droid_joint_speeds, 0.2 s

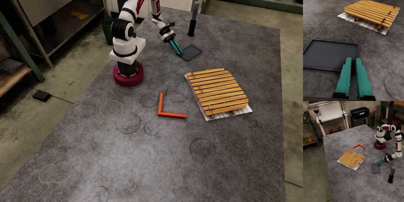R joints -86 60 105 -83 76 -37, 210 290 22, 77 -36 -53, -42 -91 0, 10. Camera 403 -648 745, -23 56 -79, 93 38 0

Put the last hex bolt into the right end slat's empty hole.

[0.01, 0.02, -0.04, -0.01, 0.01, -0.02, 0.87]
